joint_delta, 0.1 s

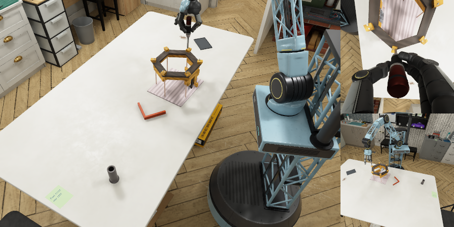R joints 71 32 34 91 -19 62 -16, 542 -508 341, 3 0 -100, 96 -28 3, 15, tips 0 -23 174, 30 11 175, 0 15 177, -30 95 176. Torso joints 506. Base. Camera 464 934 1154, 9 -67 -73, -99 -13 0

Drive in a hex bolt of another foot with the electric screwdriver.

R500502499503499496501485t500520491i500488495m500480492r500500500 B500500500
